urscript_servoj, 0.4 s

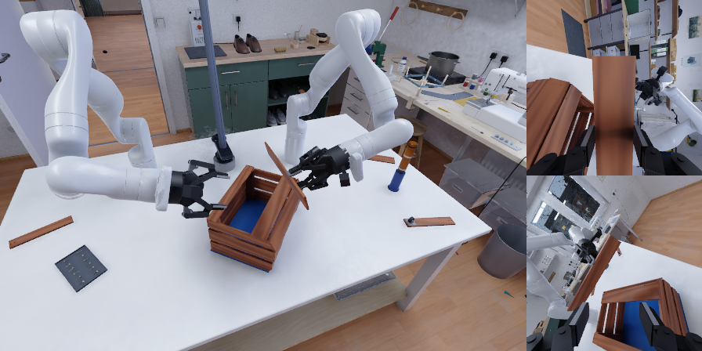R joints -14 31 -6 97 -63 81 71, 517 -126 334, 0 92 -40, 57 -33 -76, 66. L joints -3 35 5 101 -74 86 52, 514 91 312, -2 -95 -30, -9 -30 95, 48. Camera 1016 -216 807, -71 29 -64, 36 93 3
servoj([-0.2487, 0.5415, -0.1113, 1.6853, -1.1058, 1.4135, 1.2475]) # right
rq_move(59) # right
servoj([-0.0593, 0.6151, 0.0952, 1.7556, -1.2891, 1.4962, 0.9028]) # left
rq_move(110) # left

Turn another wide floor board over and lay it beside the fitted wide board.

servoj([-0.2315, 0.7273, -0.1555, 1.6810, -1.3527, 1.5089, 0.9630]) # right
servoj([-0.0431, 0.7178, -0.0278, 1.7823, -1.5159, 1.5553, 0.9362]) # left
rq_move(139) # left
